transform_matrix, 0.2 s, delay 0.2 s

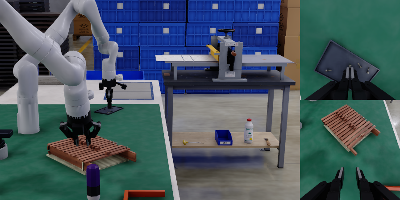R 389 -288 171, 0 50 -86, 100 0 0, 28. L 412 687 38, 0 0 -100, 3 -100 0, 2. Camera 585 -1731 669, 2 97 -24, 100 -2 0
right matrix: 0.000 1.000 0.000 0.389 0.864 0.000 0.503 -0.288 0.503 0.000 -0.864 0.171; gripper: 0.028
left matrix: 1.000 0.030 0.001 0.412 0.030 -1.000 0.001 0.687 0.001 -0.001 -1.000 0.038; gripper: 0.002

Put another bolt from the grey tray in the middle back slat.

left matrix: 1.000 0.031 0.001 0.408 0.031 -1.000 0.000 0.690 0.001 0.000 -1.000 0.030; gripper: 0.000
